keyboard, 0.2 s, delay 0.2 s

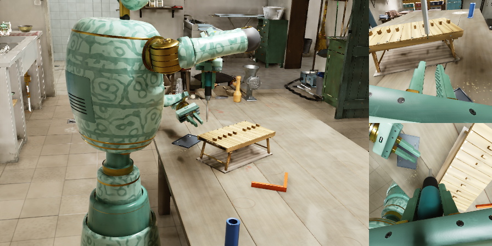R 116 444 1731, 1 100 1, 99 -1 -17, 31. L 80 640 1791, 51 25 -82, -85 31 -43, 20. Base. Camera 1507, 1 34 94, 100 -2 0

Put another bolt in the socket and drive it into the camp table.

R> d8 f2 s22 q2 x31 L> a4 f1 i14 e8 l13
